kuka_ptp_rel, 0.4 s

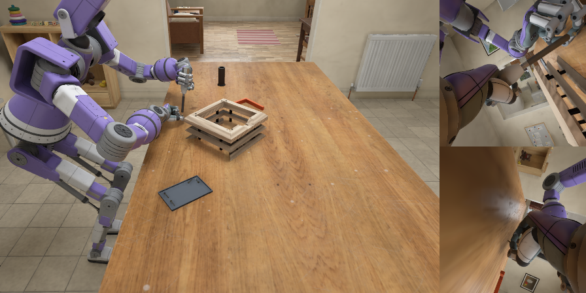R joints 93 37 -95 117 6 -18 -24, 462 97 13, 80 46 -39, -52 86 -4, 0, tips 17 39 107, 19 51 107, 6 44 70, -10 40 62. L joints 59 45 -23 106 132 -53 -151, 525 76 176, 71 -71 -5, 69 71 -15, 0, tips 35 -64 102, 20 -37 69, 6 -36 68, -9 -32 64. Torso joints 305. Base. Camera 604 -1086 638, 2 83 -56, 100 -2 1

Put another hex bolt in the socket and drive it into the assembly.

R: SET_thumb({thumb_x 0.8, thumb_y 3.2, thumb_z -1.6})
R: SET_index({index_x 1.0, index_y -2.2, index_z -1.0})
R: SET_middle({middle_x 0.1, middle_y -0.1, middle_z -3.3})
R: SET_ring({ring_x 0.0, ring_y 1.0, ring_z -3.1})
L: SET_thumb({thumb_x 0.0, thumb_y 1.5, thumb_z 0.8})
